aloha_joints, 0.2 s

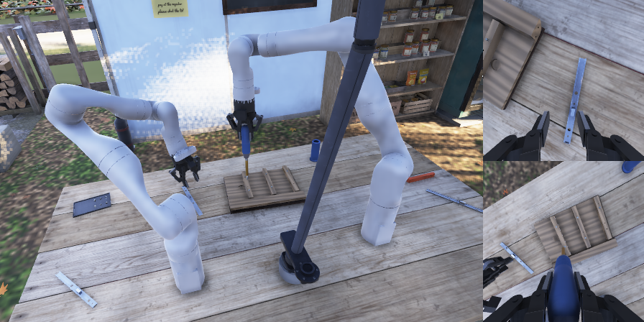R joints 33 30 -24 70 12 81 -84, 406 45 1057, 0 0 -100, -46 -89 0, 32. L joints -42 56 -73 109 49 60 106, 450 276 863, -7 -18 -98, -42 90 -13, 42. Camera -545 268 1596, 81 -17 -56, -24 -97 -5
[-0.735, 0.970, -1.277, 1.895, 0.856, 1.055, 1.847, 0.49, 0.583, 0.531, -0.426, 1.228, 0.216, 1.422, -1.470, 0.37]

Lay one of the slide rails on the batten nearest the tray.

[-0.651, 0.929, -1.226, 1.963, 1.006, 1.051, 1.815, 0.49, 0.486, 0.430, -0.433, 1.373, 0.182, 1.378, -1.401, 0.26]
